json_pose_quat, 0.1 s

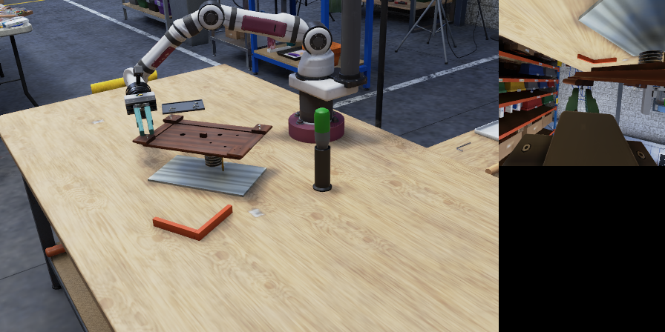R 526 -30 143, 29 91 -29, -95 30 1, 12. Camera 957 1205 667, -45 -77 -45, -84 53 -6
{"arm": {"position": [0.526, -0.030, 0.143], "rotation": [0.478, -0.473, 0.650, 0.355], "gripper": 0.012}}

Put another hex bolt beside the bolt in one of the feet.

{"arm": {"position": [0.526, -0.030, 0.144]}}
